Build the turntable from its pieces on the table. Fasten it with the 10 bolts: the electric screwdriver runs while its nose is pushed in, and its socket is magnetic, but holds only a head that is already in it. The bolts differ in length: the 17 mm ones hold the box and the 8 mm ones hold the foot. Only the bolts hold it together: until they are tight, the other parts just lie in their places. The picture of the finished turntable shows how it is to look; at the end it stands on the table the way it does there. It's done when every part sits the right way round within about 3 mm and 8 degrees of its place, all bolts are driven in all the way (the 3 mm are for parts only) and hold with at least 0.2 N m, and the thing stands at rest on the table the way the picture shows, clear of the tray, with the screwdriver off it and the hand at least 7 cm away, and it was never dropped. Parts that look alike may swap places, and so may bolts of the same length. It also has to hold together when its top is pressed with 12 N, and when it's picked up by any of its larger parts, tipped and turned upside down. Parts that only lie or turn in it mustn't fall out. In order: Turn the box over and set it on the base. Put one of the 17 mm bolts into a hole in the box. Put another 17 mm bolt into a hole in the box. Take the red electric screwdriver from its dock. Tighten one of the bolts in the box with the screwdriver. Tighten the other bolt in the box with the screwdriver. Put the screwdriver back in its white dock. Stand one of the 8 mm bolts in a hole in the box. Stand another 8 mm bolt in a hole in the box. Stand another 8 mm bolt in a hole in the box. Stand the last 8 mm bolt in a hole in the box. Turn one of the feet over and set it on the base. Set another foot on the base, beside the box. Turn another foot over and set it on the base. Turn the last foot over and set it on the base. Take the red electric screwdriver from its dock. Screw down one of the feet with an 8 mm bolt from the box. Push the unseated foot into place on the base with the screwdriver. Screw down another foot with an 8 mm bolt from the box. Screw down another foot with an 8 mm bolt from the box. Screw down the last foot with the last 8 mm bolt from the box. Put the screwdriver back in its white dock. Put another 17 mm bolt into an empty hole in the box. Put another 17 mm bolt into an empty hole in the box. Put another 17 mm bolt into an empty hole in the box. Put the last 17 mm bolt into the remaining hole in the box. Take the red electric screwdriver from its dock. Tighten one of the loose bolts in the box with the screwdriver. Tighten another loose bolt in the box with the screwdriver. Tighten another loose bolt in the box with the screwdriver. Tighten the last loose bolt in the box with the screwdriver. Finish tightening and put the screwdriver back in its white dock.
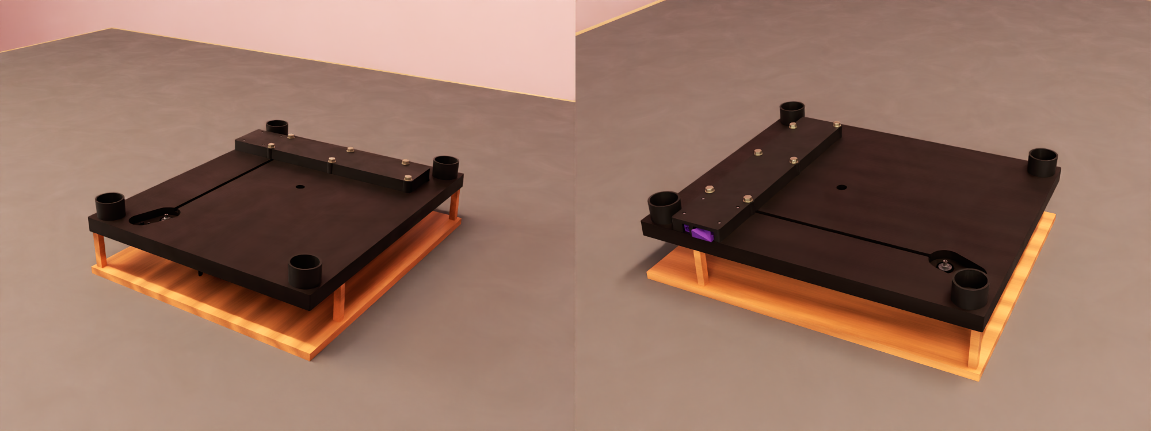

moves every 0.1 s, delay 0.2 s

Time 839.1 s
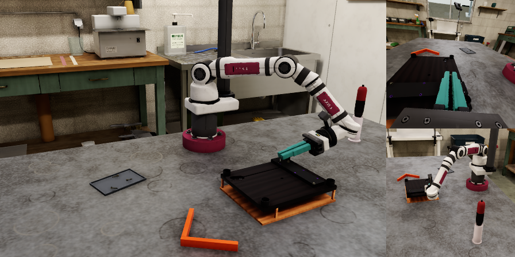C520 R568615497409526467466501594006

hold
R500500500
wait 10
R500501500
hold
R500501500
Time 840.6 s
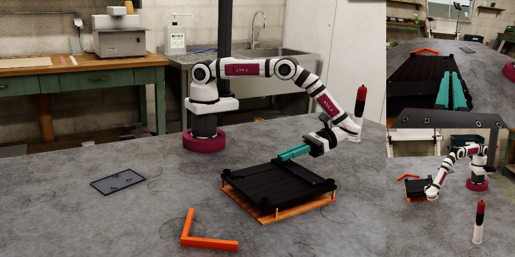C520 R568616497409526468467501594006

hold
R500501500
hold
R500501500
R500502500
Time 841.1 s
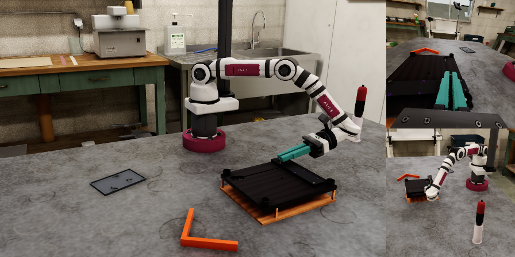C520 R568616497409526468467501594006

R500503500
R500503500
R500503500
R500503500
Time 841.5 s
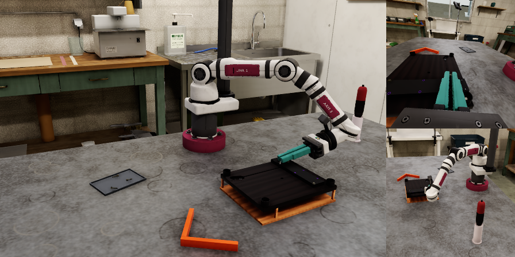C520 R568617497409526468467501594006

R500502500
R500502500
hold
hold
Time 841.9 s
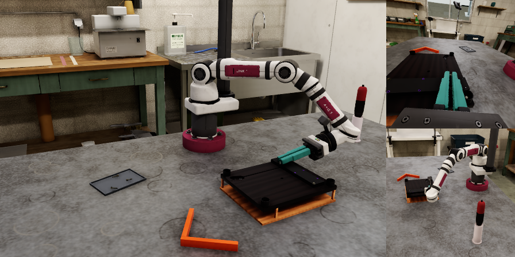C520 R568618497409526468467501594006

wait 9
R500500500500500500515
R500500500500500500506
hold
hold
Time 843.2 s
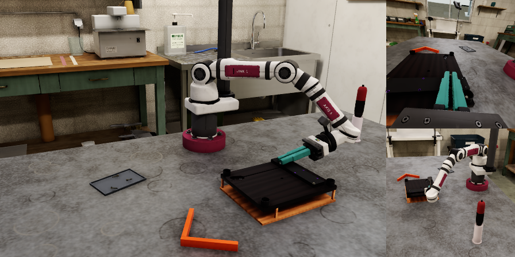C520 R568619497409526468467501594013

hold
hold
R500499500
R500498500
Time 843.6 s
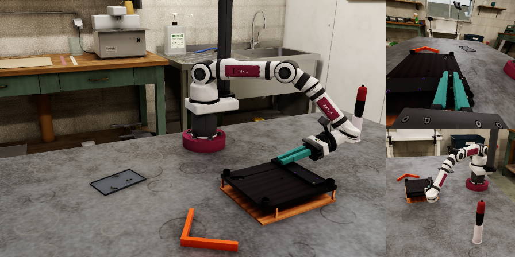C520 R568619497409526468467501594012

R500496500
R500492500
R500491500
R500491500
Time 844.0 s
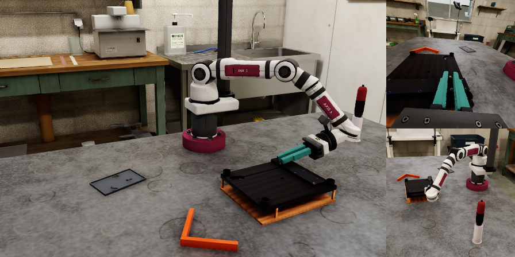C520 R568617497409526468467501594012

R499493500
hold
hold
hold
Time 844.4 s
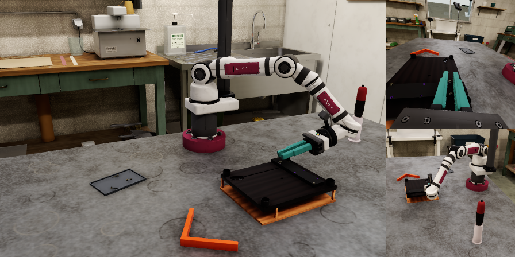C520 R568614497409526468467501594012

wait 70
R500500500500500500504
R499498499500502499500
R498497498501504497500
R494497495501510493500
R489497493502517490500
R486500491502522487500
